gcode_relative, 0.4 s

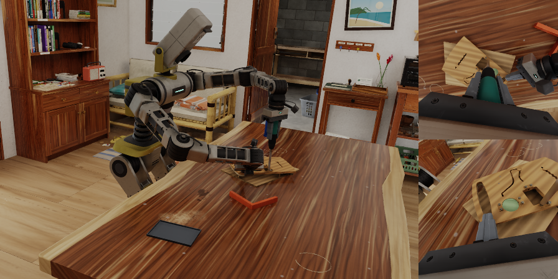R 444 -15 46, -41 70 -58, 86 51 0, 0. L 536 58 194, 0 0 -100, -43 -90 0, 32. Base. Camera 888 -1469 669, -37 88 -31, 91 41 6

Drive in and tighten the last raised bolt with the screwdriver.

T2 G91 G1 X10.5 Y5.7 Z0.6 A0.0 B0.0 C0.0 S0.0
